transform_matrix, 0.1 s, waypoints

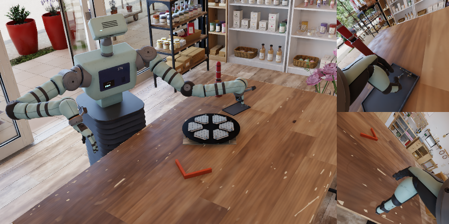R 454 -319 149, 1 0 -100, 98 17 1, 81, tips 13 -11 103, 18 87 105, 3 89 105. L 452 643 22, 12 23 -97, 93 -36 3, 8, tips 15 -25 91, 15 -54 92, 5 -37 62. Base. Camera 1752 -718 1007, -74 47 -48, 57 82 -7
right matrix: -0.174 0.985 0.006 0.454 0.985 0.174 0.003 -0.319 0.002 0.007 -1.000 0.149; gripper: 0.081; thumb: 0.013 -0.011 0.103; index: 0.018 0.087 0.105; middle: 0.003 0.089 0.105
left matrix: 0.341 0.932 0.124 0.452 0.904 -0.361 0.228 0.643 0.257 0.034 -0.966 0.022; gripper: 0.008; thumb: 0.015 -0.025 0.091; index: 0.015 -0.054 0.092; middle: 0.005 -0.037 0.062
base: 0.000 0.000 0.000

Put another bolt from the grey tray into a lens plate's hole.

right matrix: -0.174 0.985 0.007 0.454 0.985 0.174 0.003 -0.319 0.001 0.007 -1.000 0.149; index: 0.018 0.089 0.104
left matrix: 0.357 0.926 0.127 0.454 0.899 -0.377 0.224 0.647 0.255 0.034 -0.966 0.017; gripper: 0.006; index: 0.014 -0.052 0.091; middle: 0.006 -0.037 0.062
base: 0.000 0.001 0.000
